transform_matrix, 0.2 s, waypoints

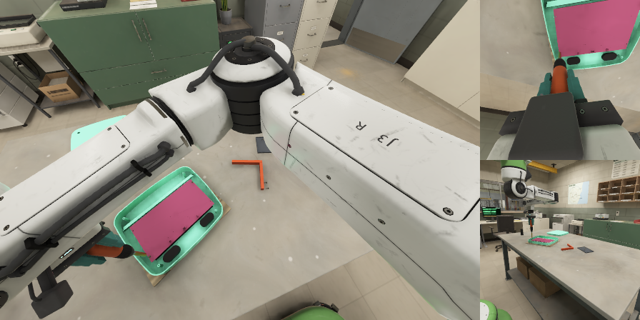R 640 424 977, -1 -1 -100, 50 -87 0, 30. Base. Head -20 56. Camera 509 171 1370, 52 -19 -83, -34 -94 0
matrix: 0.865 0.502 -0.007 0.640 0.501 -0.865 -0.008 0.424 -0.010 0.003 -1.000 0.977; gripper: 0.030
base: 0.000 0.000 0.000
head: -0.347 0.979

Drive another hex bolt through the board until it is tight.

matrix: 0.865 0.501 -0.008 0.641 0.501 -0.865 -0.009 0.425 -0.011 0.003 -1.000 0.980; gripper: 0.000
